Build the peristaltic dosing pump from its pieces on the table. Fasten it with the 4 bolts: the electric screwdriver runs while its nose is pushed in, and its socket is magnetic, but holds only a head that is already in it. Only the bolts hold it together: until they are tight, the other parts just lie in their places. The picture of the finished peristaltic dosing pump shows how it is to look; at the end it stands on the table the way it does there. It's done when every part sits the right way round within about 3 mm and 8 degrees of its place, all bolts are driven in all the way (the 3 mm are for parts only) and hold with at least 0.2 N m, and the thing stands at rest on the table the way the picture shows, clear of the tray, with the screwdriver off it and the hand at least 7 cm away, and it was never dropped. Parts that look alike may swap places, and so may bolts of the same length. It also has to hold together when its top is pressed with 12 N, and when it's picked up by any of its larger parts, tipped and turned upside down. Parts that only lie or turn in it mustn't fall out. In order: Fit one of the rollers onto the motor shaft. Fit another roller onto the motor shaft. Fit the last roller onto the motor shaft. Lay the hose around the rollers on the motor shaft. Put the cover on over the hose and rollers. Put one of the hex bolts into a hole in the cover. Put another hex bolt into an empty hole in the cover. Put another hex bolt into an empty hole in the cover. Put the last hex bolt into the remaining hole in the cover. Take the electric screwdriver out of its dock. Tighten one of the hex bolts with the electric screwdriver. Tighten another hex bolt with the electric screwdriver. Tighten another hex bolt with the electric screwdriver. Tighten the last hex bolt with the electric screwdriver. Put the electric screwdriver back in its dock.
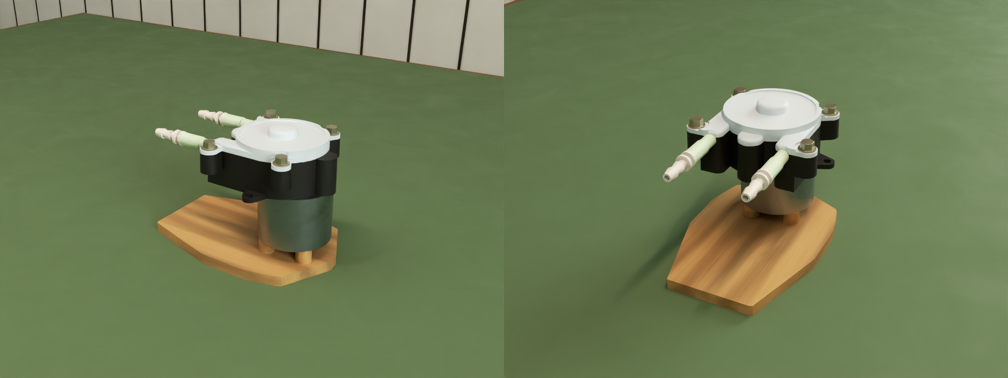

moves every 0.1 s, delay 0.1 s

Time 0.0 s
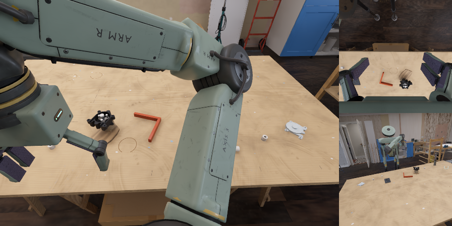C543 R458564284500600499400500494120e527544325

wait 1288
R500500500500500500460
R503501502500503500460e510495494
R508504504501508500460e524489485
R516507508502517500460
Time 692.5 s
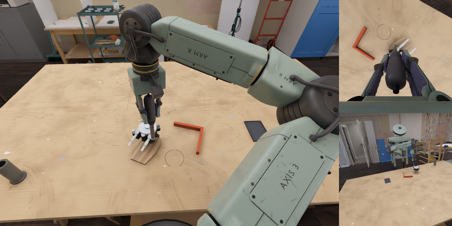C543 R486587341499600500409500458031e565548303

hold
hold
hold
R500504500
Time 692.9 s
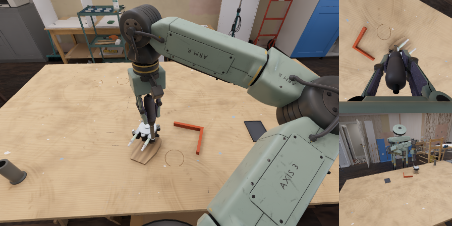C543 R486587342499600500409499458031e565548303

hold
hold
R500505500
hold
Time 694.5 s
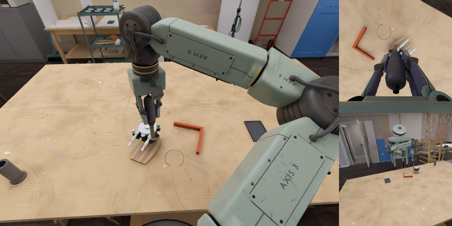C543 R486587342500600500409500458031e565549303

hold
hold
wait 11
R500503500
R500502500
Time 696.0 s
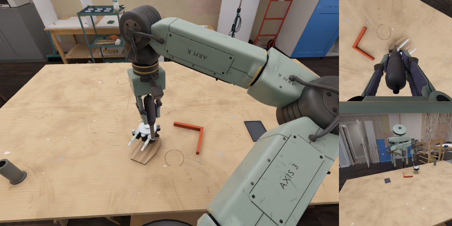C543 R486587342500600500409500458031e565549303

R500500500
R500498500
R500497500
R500495501
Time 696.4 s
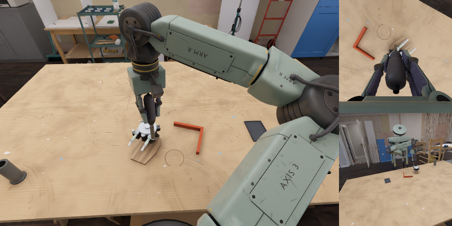C543 R486586341500600500409500458031e565548303

R501490502
R502487506
R503488514
R504491523e492495505
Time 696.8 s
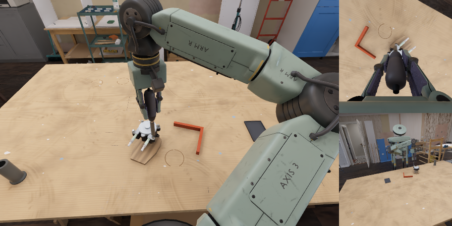C543 R487583343499600500409499458031e564547303

R504494529
R504496529
R504499523
R504500515
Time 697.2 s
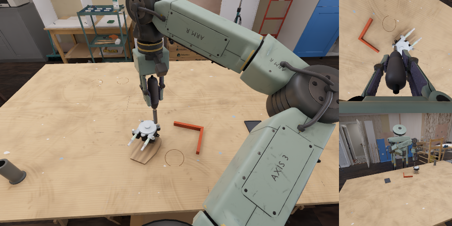C543 R488580355499600499409499458031e560546306

hold
hold
hold
hold
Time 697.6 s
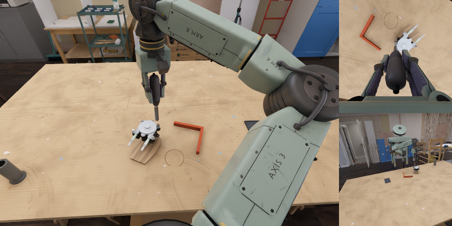C543 R489580358499600500409499458031e559546307

hold
hold
hold
hold
hold
hold
hold
hold
hold
hold
hold
hold
hold
R500499501
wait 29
R500500499
R500500498
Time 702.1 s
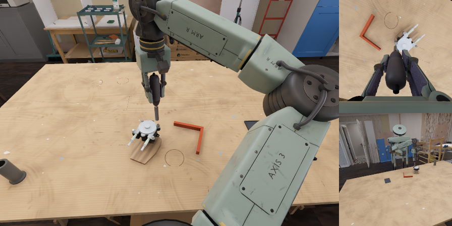C543 R489580358499600500409499458031e559546307

R500501497
R501502497
R502503496
R502502496
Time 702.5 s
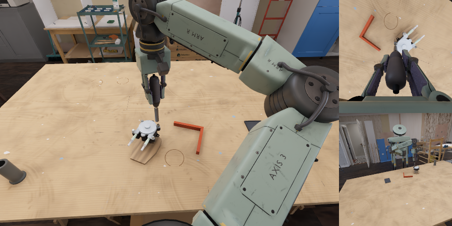C543 R489581357499600500409499458031e560547306

R501502496
R501503497
R501503498
R501503498
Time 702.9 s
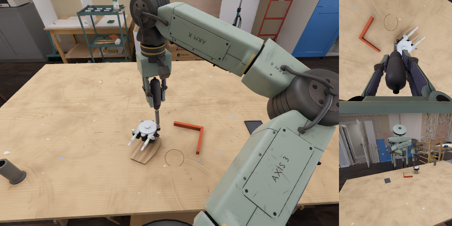C543 R490583355499600500409499458031e562548306

R500503499
R500502499
R500501500
R501501500
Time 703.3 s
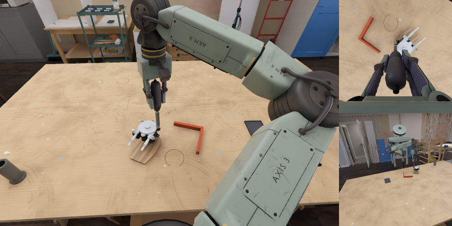C543 R490584355499600500409499458031e562548306

R500501500
R500501500
R500502500
R500503500
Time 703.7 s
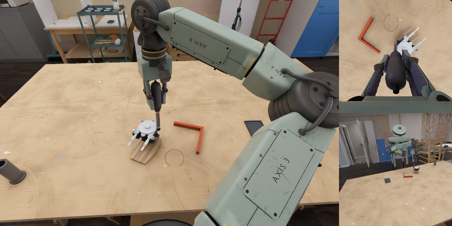C543 R490585355499600500409499458031e562549306

hold
R500504500
R500504500
R500504500
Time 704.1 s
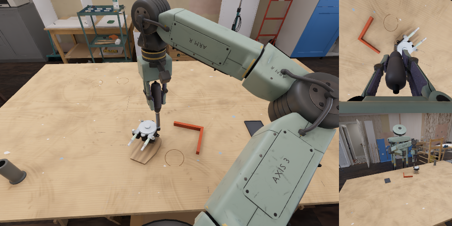C543 R490585355499600500409500458031e562549306

R500505500
hold
R500505500
R500505500
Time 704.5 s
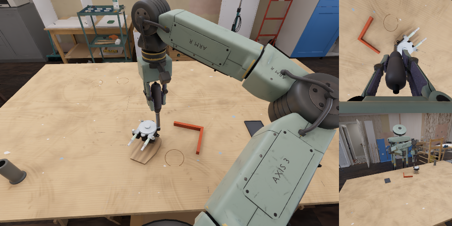C543 R490586355499600500409500458031e562549306

R500505500
R500505500
hold
hold
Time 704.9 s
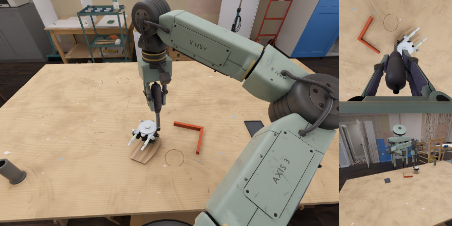C543 R490586355499600500409500458031e563549306

hold
R500505500
hold
hold
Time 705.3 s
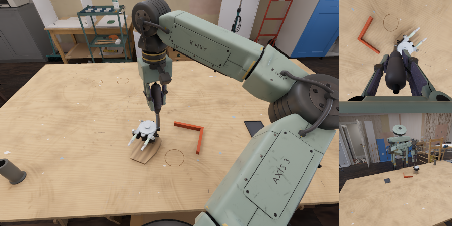C543 R490586355499600500409500458031e563549306

hold
hold
hold
hold
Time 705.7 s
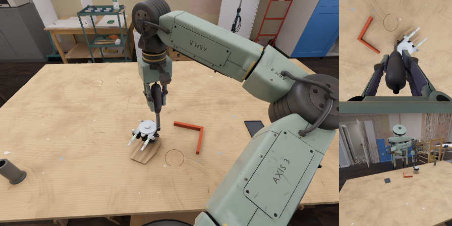C543 R490586355499600500409500458031e563550306

hold
hold
R500505500
hold
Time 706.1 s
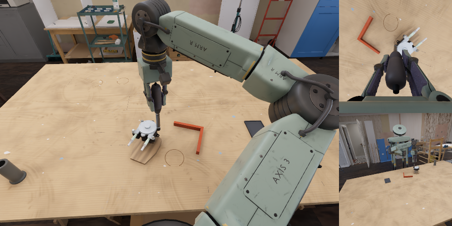C543 R490586355499600500409499458031e563550306

hold
hold
R500504501
hold
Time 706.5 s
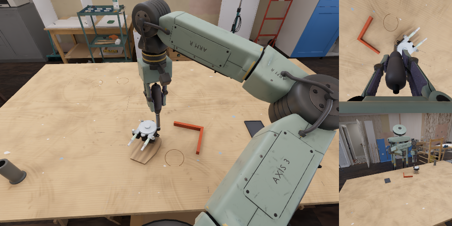C543 R490587355499600500409499458031e563550306

R500505500
hold
hold
hold
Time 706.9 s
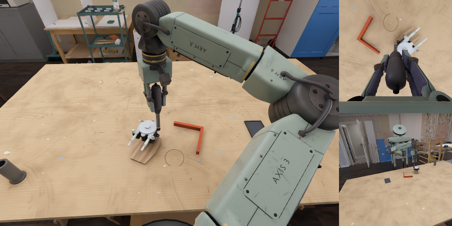C543 R490587355499600500409499458031e563550306

R500505501
hold
hold
hold
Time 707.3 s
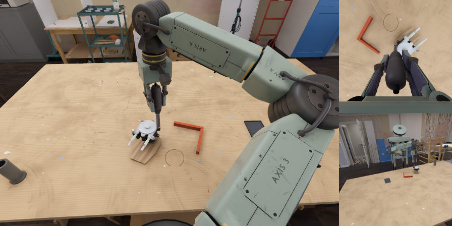C543 R490587355499600500409499458031e563550306

R500505500
hold
hold
hold
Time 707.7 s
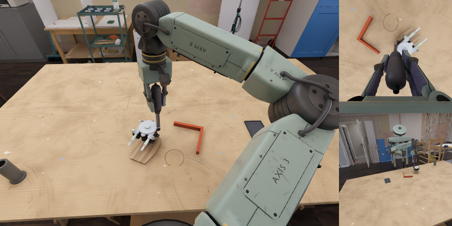C543 R490587355499600500409500458031e563550306

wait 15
R500504501
hold
R500502500
R500500500
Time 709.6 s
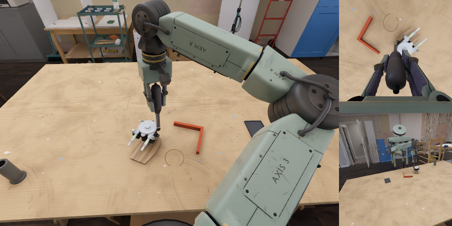C543 R490587355499600500409499458031e562550306

R500498500
R499497501
R499495500
R499491500500500500500
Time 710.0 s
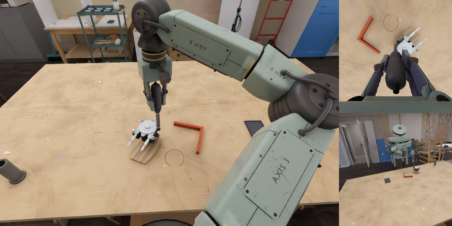C543 R490586355500600500409499458031e562549306

R496488499500503500500
R490488498500508500500
R480491497500514500500
R469492495500521500500e481480507
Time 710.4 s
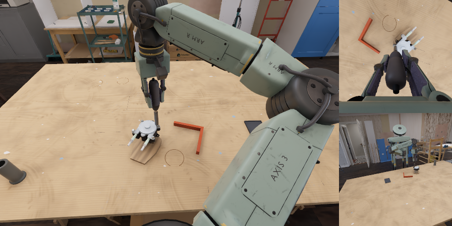C543 R488582354500600499407499463031e560546306

R464495494500524500500
R463497495501524500500
R471499496501520501500
R481499497500514501500e488497507
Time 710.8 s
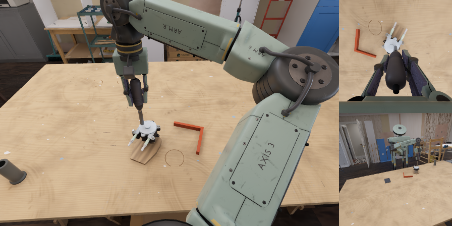C543 R472580352500600500400500498031e549537310

R490499499500508501500
hold
hold
hold
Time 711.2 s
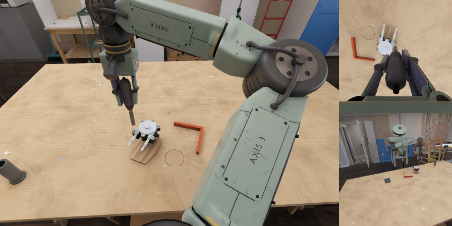C543 R468580351499600500400499509031e548538312

hold
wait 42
R500499499
R500500498
R499501497
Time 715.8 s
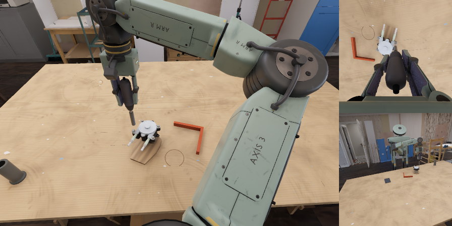C543 R469580351499600500400499509031e548538312

R499502497
R499503496
R500503496
R500503496
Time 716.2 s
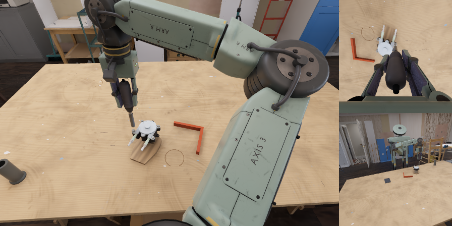C543 R468581350499600500400499509031e549538311

R499503496
R499503496
R500503498
R500503500
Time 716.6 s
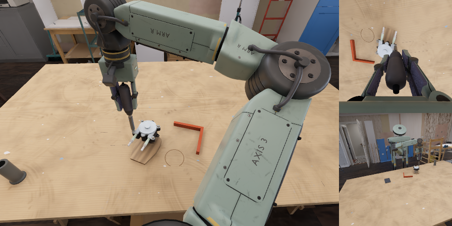C543 R468583348499600500400499509031e549538311

R500502501
hold
R499501501
R499501502
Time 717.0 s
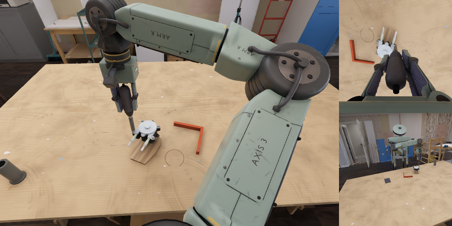C543 R468584348499600500400499509031e549539311

R500501502500500500500
hold
R501502500
R500503500
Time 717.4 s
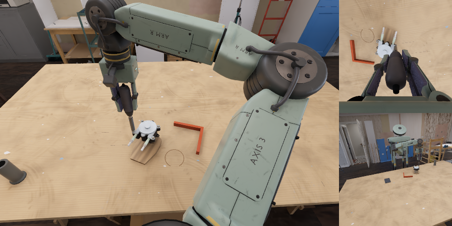C543 R468584349500600499400500509031e549539312

R500504500
R500505501
R500505501
R500505501
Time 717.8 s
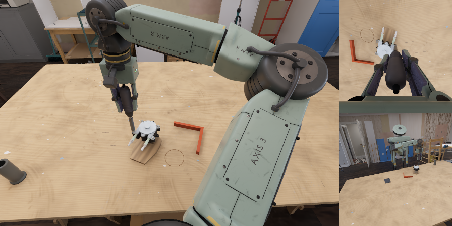C543 R468584349499600499400500509031e549539312

R500505501
R500506501
R500506500
R500507500
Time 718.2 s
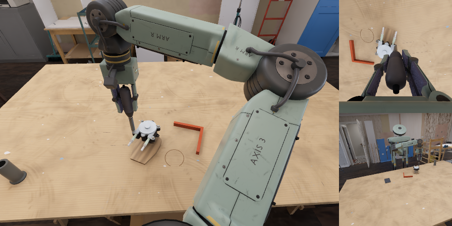C543 R468585349500600499400500509031e549540312

R500508501
R500509501
hold
hold
hold
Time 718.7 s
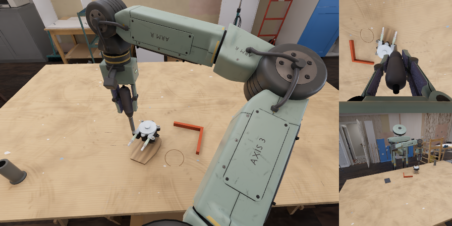C543 R468585349500600499400500509031e549540312

R500510501
hold
R500500501
hold
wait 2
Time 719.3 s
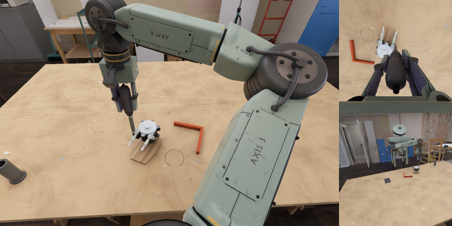C543 R468585349500600499400500509031e549539312

hold
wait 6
R500500499
R499499499
hold
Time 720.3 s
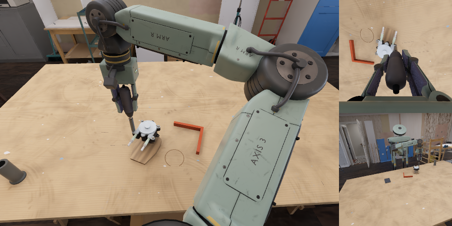C543 R468585349500600500400500509031e549539312

hold
R500499500
R500498501
hold
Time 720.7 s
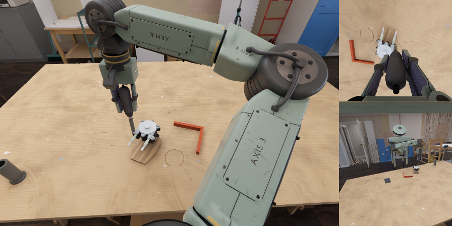C543 R468585349500600499400500509031e549539312

R499499502
hold
hold
R500499499
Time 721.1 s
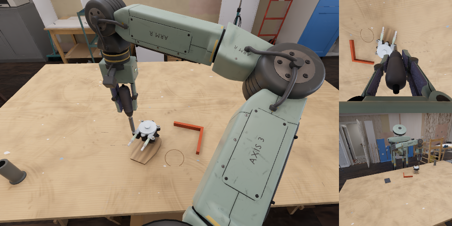C543 R468585349500600499400500509031e548539312

hold
R499499499
R499499499
R500499498
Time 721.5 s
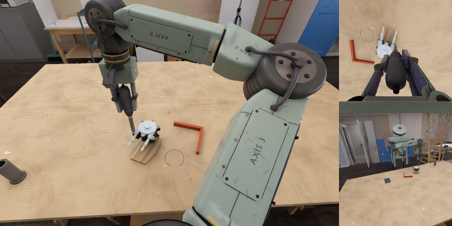C543 R468584349500600499400500509031e548539312

R501499498
R502499500
R502499501
hold
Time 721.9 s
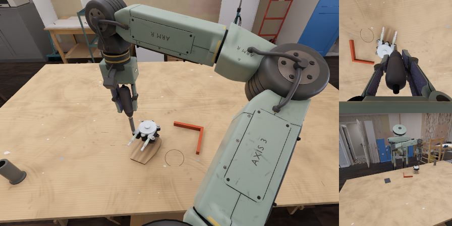C543 R468584348499600500400499509031e549539312

R501499501
hold
R500500501
R499500500
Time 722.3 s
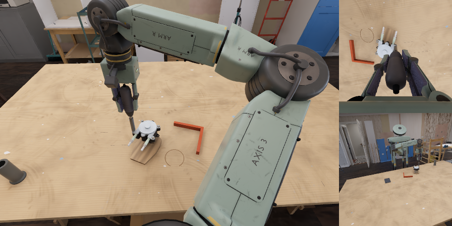C543 R468584349499600499400499509031e549540312

R499500499
R499500499
R500501500
R500502500
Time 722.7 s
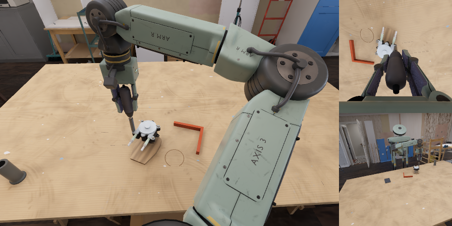C543 R468585349499600499400500509031e549540312

R500502500
R500504500
hold
R500504501
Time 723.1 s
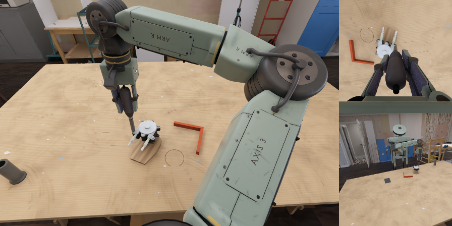C543 R468585349499600500400500509031e549540312

R500505501
hold
R500505500
R500506500
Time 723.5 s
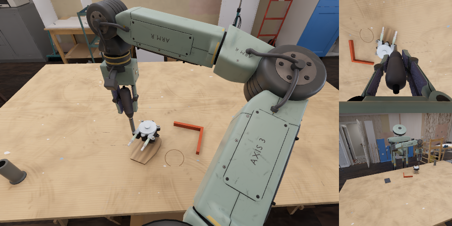C543 R468586349500600499400500509031e549540312

hold
hold
hold
hold
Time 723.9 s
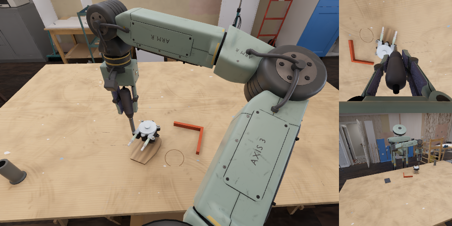C543 R468586349500600500400500509031e549540312

hold
hold
R500505500
hold
